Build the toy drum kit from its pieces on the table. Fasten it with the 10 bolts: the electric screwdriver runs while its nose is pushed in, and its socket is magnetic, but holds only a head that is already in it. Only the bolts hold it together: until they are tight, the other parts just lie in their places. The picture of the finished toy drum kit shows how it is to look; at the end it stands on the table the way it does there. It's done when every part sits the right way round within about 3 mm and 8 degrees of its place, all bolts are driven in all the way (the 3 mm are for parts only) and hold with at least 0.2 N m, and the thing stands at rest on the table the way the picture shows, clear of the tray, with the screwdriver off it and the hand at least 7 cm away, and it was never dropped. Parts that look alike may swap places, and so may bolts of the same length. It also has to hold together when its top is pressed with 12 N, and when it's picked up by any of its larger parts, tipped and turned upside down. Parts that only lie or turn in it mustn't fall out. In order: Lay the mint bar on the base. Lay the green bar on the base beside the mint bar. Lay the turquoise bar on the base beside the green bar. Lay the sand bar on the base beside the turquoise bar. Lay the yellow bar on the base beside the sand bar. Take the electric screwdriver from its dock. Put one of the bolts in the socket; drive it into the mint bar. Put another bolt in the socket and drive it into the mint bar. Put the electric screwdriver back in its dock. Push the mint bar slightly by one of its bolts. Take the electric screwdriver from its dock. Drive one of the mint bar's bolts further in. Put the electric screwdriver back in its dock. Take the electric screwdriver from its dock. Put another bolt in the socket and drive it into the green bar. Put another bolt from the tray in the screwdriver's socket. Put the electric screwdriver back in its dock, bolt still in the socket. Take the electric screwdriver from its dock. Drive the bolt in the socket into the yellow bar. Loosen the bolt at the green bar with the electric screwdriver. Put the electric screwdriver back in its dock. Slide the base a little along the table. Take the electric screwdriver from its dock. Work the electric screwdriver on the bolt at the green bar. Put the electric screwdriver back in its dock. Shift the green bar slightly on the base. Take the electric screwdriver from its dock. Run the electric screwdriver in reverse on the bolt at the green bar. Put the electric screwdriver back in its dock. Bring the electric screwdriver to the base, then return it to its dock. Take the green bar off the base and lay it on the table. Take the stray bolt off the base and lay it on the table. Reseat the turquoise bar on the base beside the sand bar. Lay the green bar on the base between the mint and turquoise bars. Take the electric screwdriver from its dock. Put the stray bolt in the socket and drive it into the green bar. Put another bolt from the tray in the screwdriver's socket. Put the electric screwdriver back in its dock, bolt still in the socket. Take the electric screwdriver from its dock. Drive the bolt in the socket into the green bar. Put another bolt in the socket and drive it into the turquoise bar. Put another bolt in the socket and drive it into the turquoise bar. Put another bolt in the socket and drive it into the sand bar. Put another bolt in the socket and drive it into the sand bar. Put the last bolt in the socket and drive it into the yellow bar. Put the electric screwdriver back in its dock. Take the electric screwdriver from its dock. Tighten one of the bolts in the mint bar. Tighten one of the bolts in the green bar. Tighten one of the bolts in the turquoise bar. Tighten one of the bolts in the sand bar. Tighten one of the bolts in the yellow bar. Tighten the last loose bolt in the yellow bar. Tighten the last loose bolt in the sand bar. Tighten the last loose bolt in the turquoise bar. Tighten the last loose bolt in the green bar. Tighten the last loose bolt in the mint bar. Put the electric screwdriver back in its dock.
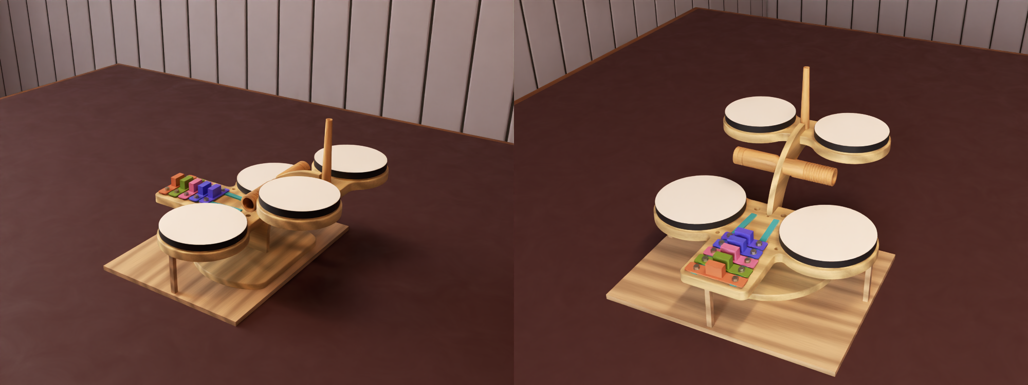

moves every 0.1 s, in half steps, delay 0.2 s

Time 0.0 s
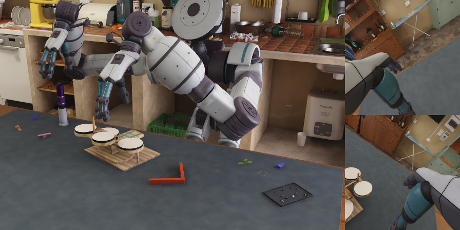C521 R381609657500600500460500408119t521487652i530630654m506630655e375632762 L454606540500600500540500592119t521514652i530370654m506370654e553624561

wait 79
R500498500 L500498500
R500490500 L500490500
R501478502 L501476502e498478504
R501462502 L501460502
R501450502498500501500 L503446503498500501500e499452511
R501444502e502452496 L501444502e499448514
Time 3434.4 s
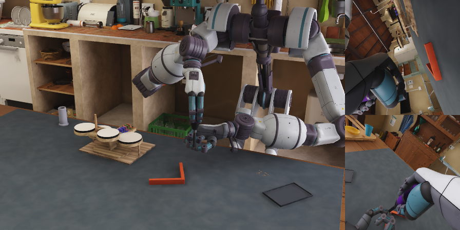C521 R520633587500600498489498401024t521536653i534580654m510582653e470635700 L519664587457513411589520459000t525450633i528434636m509446584e678669638

Rt502526492
Rt502527491 Lt499498499i500502499
Rm499483493
hold
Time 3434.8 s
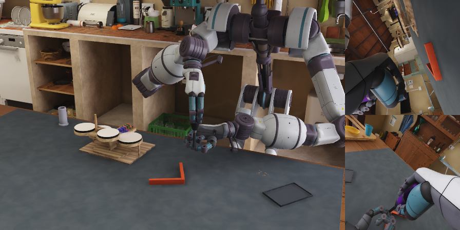C521 R520633587500600498489498401024t521536653i534580654m510583654e471635700 L519664587456513411589520459000t526450633i528434636m509446584e678669638

Rt503527491i498490497
hold
Lt499496498i501504498m500499499
Lm500499498
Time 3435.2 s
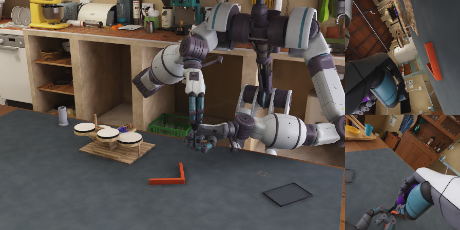C521 R520633587500600498489498401024t521536653i534580654m510582654e471635700 L519664587456513411589520459000t526450634i528434636m509446584e678669638

Lt499495498m500499497
Lm500500497
Lt498496498i500503498
Lm501500500
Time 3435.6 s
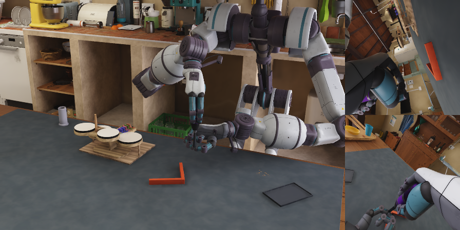C521 R520633587500600498489498401024t522536653i534580654m510582654e471635700 L519664587456513411589520459000t526450634i528434636m509445581e678669638

Lm500500501
hold
R500500500 Li501504497
R500490500 Lm500500499
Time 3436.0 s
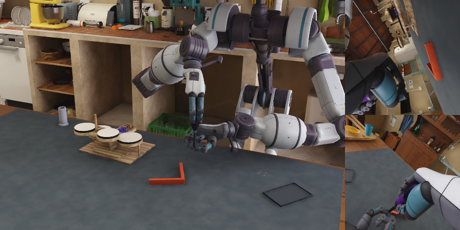C521 R520633587500600498489498401024t522536653i534580654m510582654e471635700 L519664587456513411589520459000t526450634i528434636m509445581e678669638

R501482502 Lm500499498
R503486505 Li501503498
R504492507 Lt500497498m500500501
R502500503
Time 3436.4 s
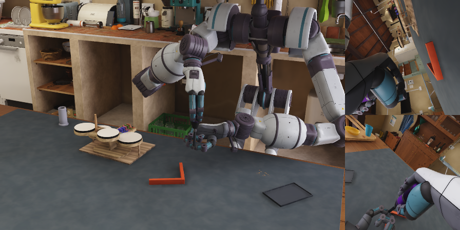C521 R520631588500600498489498401024t522536653i534580654m510582654e470634699 L519663587456513411589520459000t524450633i528434635m509444580e678669638

R500502500
R499504498
R500504500 Lm500500501
R500504500
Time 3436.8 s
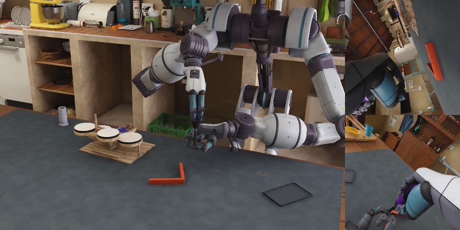C521 R520631588500600498489498401024t522536653i534580654m510582654e471635700 L519664587456513411589520459000t524450633i528434635m509445581e678669638

R500506500 L500498500
R500510500
R500512500 L500496500499500498500
R501510502 L500494500499500494500t500496498
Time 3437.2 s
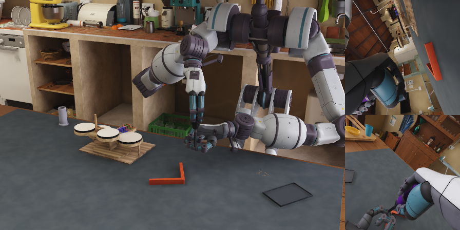C521 R520633588500600498489498401024t522536653i534580654m510582653e471635700 L519664587457513411589520459000t525450633i528434635m509445582e678669638

R501508502 L500494500496500490500
L500494500493500485500
Rt502528490 L502496499493500481500
L502496499492500479500
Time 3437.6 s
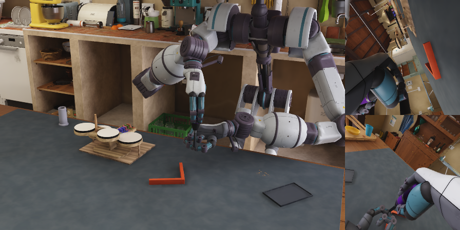C521 R520633588500600498489498401024t522536653i533580654m510582653e471636700 L519664587458513410590511459000t527450633i528434636m509445582e679665633

L500498500495500484500
L500496500501500502500m500500499
L500496500509500518500i500504498m500500498
L501498502514500527500m500500497
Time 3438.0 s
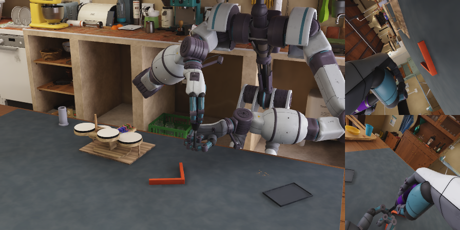C521 R520633588500600498489498401024t522536653i533580654m510582653e471636700 L519664586459513410591504459000t527450633i528434636m509445582e678659628

Rm498483493 L501496502512500528500i500503498m500500499
L500498500510500524500m500500501
R500504500t503529490 L498500501506500517500
R500500500 L498498501500500504500m500500502
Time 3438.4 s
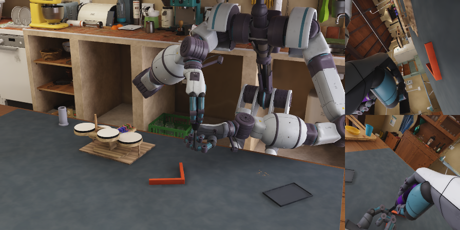C521 R521633588500600498489498401024t522536653i533580654m509582653e471636700 L519664587456514411588524460000t526450633i528434636m509445580e678671640

R501496502t502529490 L499498503496500493500
R501492502m500483493 L501496502494500490500
R501492502 L501498502496500490500
R498492501 L500500500499500494500
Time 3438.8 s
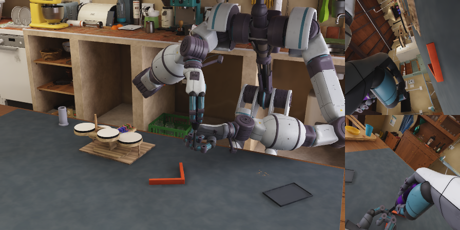C521 R521632588500600498489498401024t523536653i533580654m509582653e471635700 L518664587456512411589522459000t525450633i528434636m509445582e678671639

R498488501
R498486501
R501478502
R503470501t501528490 Li501503498
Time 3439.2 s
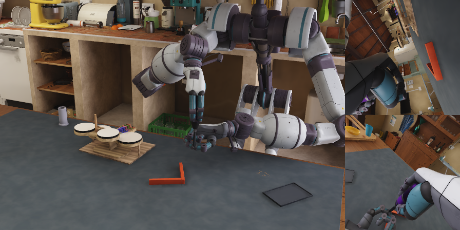C521 R520630588500600498489498401024t523536653i533580654m509582653e471635700 L518664587456513411589520459000t525449633i528434635m509445582e678669637

R502466499 Lt500497498i501504498m500500499
R500472500 Lm500500498
R498480501e496484493
Lm500500498
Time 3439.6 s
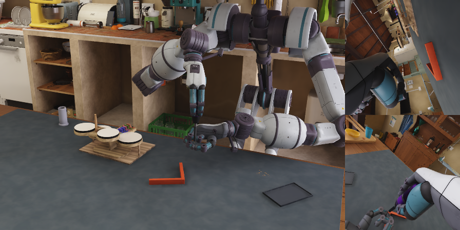C521 R520625588500600498489498401024t523536653i533580654m509582653e471632697 L518664587456513411589520459000t525449633i528434635m509445581e678669637

R500494500
Rt500528490
hold
hold
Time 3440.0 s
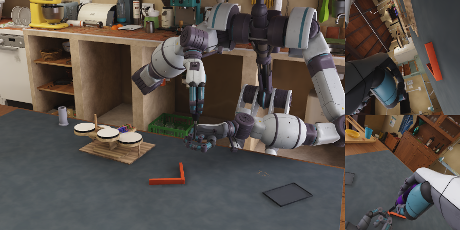C521 R520624588500600498489498401024t522536653i533580654m509582653e470631697 L518664587456513411589520459000t525450633i528434635m509445579e678669637

hold
hold
hold
hold
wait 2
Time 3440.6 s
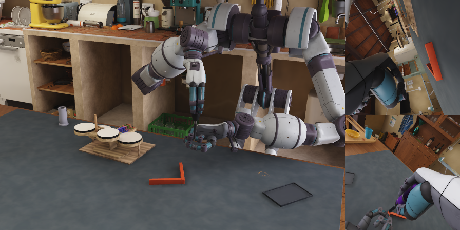C521 R520624588500600498489498401024t522536653i533580654m509582653e470631697 L518664587456513411589520459000t525450633i528434635m509445579e678669637

R499496503
R496488505
R489480512
R474470523
R460464534
R449464546
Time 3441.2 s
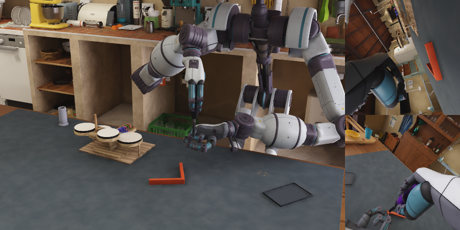C521 R517620591500600498489498401024t522536653i533580654m509582653e468629699 L518664587456513411589520459000t525450633i528434635m509445579e678669637

R438474555
R429488563500500500500 Lt500499499i500501499m500500503
R422502567 L503494501502498499500t499503500i499496500m500500507e504490491
R421512570 L513482499503496498500t500506500i499494500m500501513
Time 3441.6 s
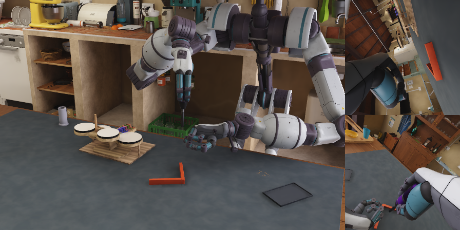C521 R503616603500600497489497401024t522536653i533580654m509582653e461628710 L518664587456513411589520459000t525450633i528434635m509445581e678668637

R426516570500500500500e459502601 L526466496508492497500t500506501i499494501
R426522567 L540452489516486495500
R425524565498502501500 L550436486519484493500i500499500
R422528565 L552426484520482490500
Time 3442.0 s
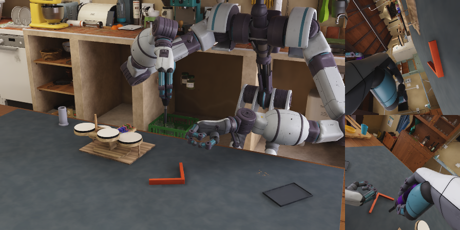C521 R489620616500600497489497401024t522536653i533580654m509582653e452629731 L524658586462520410592520466000t524455633i527428636m509446592e682662632

R421532566500500500500 L553422486521480492500e514432451
R423532566 L556418484522480491500
R426532567500500500500 L561418481522480491500
R425532565 L563428480524478492500
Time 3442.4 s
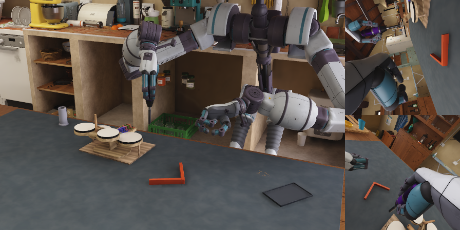C521 R473626629500600496489496401024t522536653i533580654m509582653e448628754 L535643582475535410596519481000t524456634i527428635m509446593e686648622

R421532566 L566440478526476493500
R417532568t500528490m499483494 L572458476532474494500
R418534570 L582472473535470495500
R427530569498500501500 L590484470536468497500
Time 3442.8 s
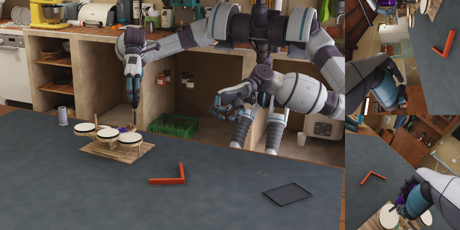C521 R457634643499600496489496401024t522536653i533580654m509582653e446622777 L550631578491552415599516499000t524456634i527428635m509446593e689638616

R436526563m500483493 L591492469537466498500e533468496
R447522552i499490498 L591498469538468500500
R458518538t502527491 L591500469537468503500
R473512521 L596500469538468507500
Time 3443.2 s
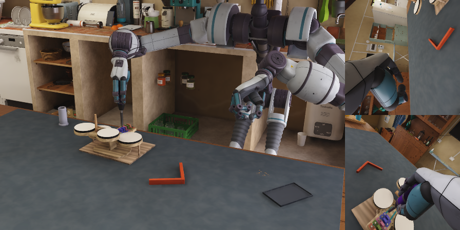C521 R443640656499600495489494401024t521537652i533580654m509583654e447611796 L569630573508572431596512524000t524456634i527428635m509446593e697631616

R486504511t502526491i498491497 L601496466537466510500
Rt502525491i498492497m499484493 L605494465537466510500
R498496501t502524492m499484494 L607492467536468513500e566466523
Ri498493498e498492501 L602492467535468514500
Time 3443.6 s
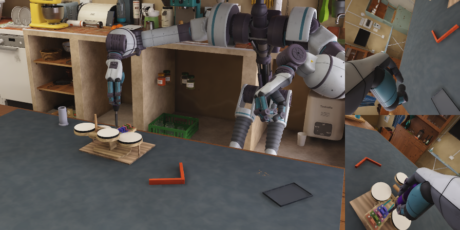C521 R439642659499600495489495401024t521536652i534580654m509583654e447606800 L590630568516588456587509548000t524456634i527428635m509446593e709627620

Ri499492498 L596490469531470516500
Rt501525492 L595486467530470519500
Rm499484493 L595488467530470521500
L588490467526472519500
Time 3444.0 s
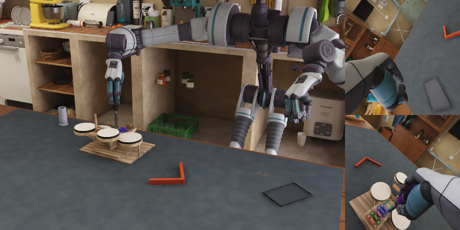C521 R439642659499600495489495401024t521537653i534580654m509583654e447605800 L611629562512597481574505567000t524456634i527428635m509446593e723620626

L572494472521476515500
Ri498492498 L551496480516484511500
Rt502525492 L533498489509490506500
L517498497504494502500
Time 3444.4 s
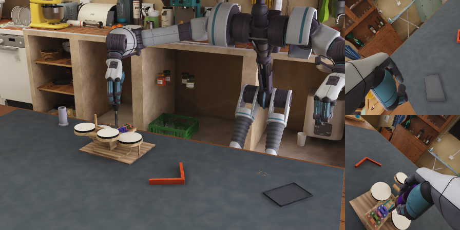C521 R439642659499600495489495401024t521536653i533580654m509582654e447605800 L626627557501600499560500580000t524456634i527428635m509446593e733615632

hold
hold
hold
hold
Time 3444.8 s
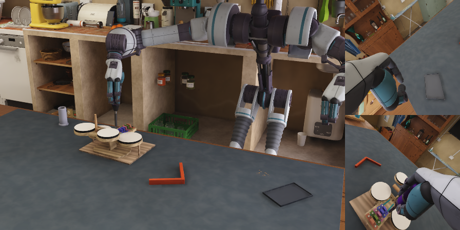C521 R439642659499600495489495401024t521537653i533580655m509582654e447606800 L627627557500600500559500581000t524456634i527428635m509446593e734614633

hold
hold
hold
hold
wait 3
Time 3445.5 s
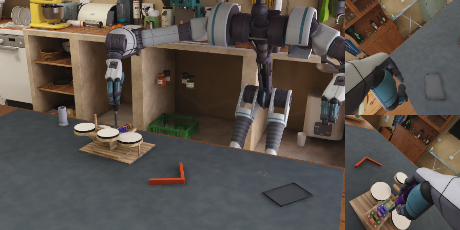C521 R439642659499600495489495401024t521537653i533580655m509582654e447606800 L627627557500600500559500581000t524456634i527428635m509446593e734614633

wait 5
R501498502t501525492
R501504502
R501510502
R500514500
R501514502
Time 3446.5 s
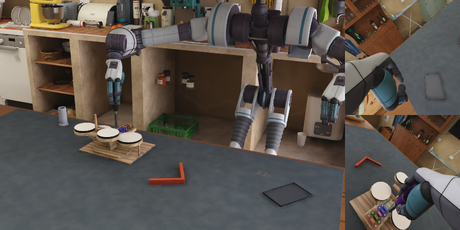C521 R439643660499600495489495401024t521537653i533580655m509582654e447606801 L627627557500600500559500581000t524456634i527428635m509446593e734614633

hold
hold
hold
hold
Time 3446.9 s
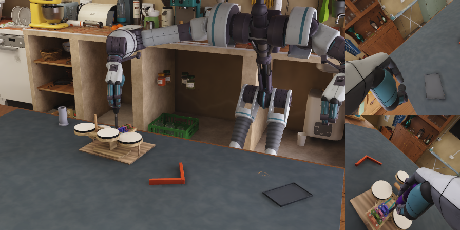C521 R439645660499600495489495401024t521536653i533580655m509582654e447606801 L627627557500600500559500581000t524456634i527428635m509446593e734614633

hold
hold
hold
hold
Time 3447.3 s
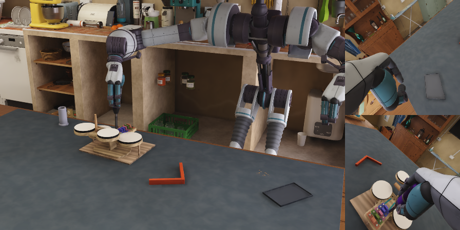C521 R439645660499600495489495401024t521536653i533580655m509582654e447606801 L627627557500600500559500581000t524456634i527428635m509446593e734614633

hold
hold
hold
R500498500
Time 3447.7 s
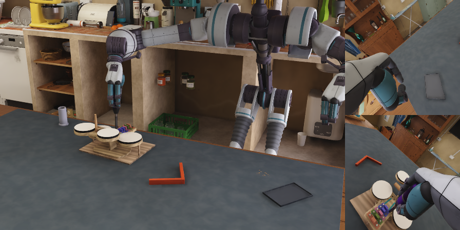C521 R439645660499600495489495401024t521536653i533580655m509582654e447606801 L627627557500600500559500581000t524456634i527428635m509446593e734614633

hold
hold
hold
Ri498491497
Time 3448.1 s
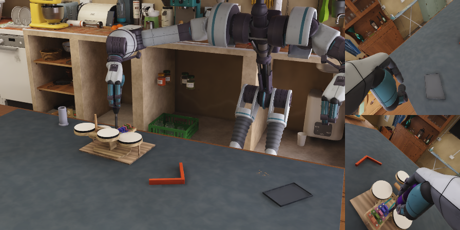C521 R439645660499600495489495401024t521536653i533580655m509582654e447606801 L627627557500600500559500581000t524456634i527428635m509446593e734614633

hold
hold
Rt501526491m500484494
Rt501527491
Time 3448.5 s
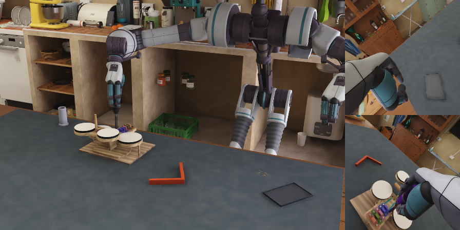C521 R439645660499600495489495401024t521536653i533580654m508582654e447606801 L627627557500600500559500581000t524456634i527428635m509446593e734614633

Ri499490497
hold
hold
hold
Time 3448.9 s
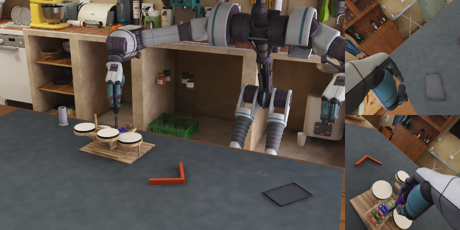C521 R439645660499600495489495401024t521536653i533580654m509582654e447606801 L627627557500600500559500581000t524456634i527428635m509446593e734614633

hold
hold
Ri498491498
Rt501526491
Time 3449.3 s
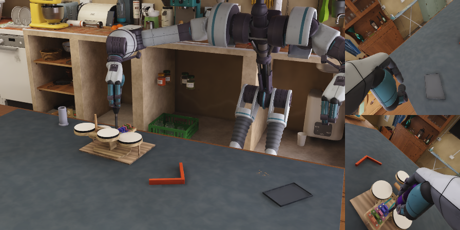C521 R439645660499600495489495401024t521536653i533580654m509582654e447606801 L627627557500600500559500581000t524456634i527428635m509446593e734614633

R501496497499500498500
R502494496
R507494496t501525491
R511494498498500501500t501525492m500484494
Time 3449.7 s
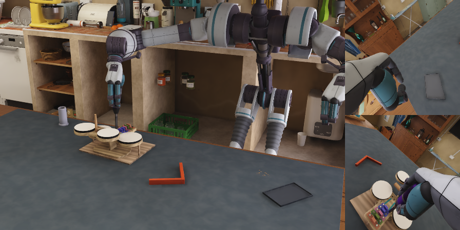C521 R439645659500600495489495401024t521536653i533580655m509583654e447606801 L627627557500600500559500581000t524456634i527428635m509446593e734614633

Rt501524492i499492497m500485494
hold
hold
Rt501525492i498491498
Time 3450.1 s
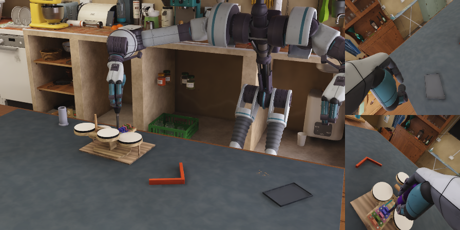C521 R440644659499600494489494401025t521536653i533580654m510583654e447606801 L627627557500600500559500581000t524456634i527428635m509446593e734614633

Rt501526491m499484493
hold
hold
Rt502525492
